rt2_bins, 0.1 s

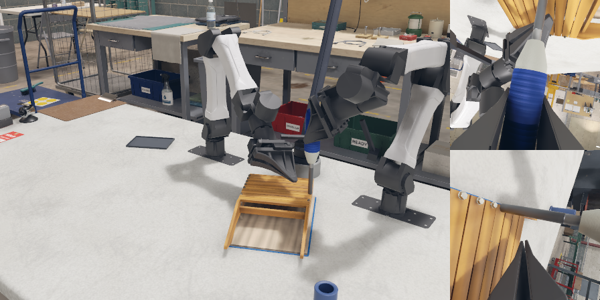R 237 109 105, 53 68 -50, 16 50 85, 3. L 225 146 217, 9 -88 -48, 99 13 -5, 37. Camera 1151 657 618, -71 -59 -38, -64 77 -2

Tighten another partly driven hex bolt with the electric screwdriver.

0 128 128 128 128 128 128 247 127 128 130 127 125 128 163
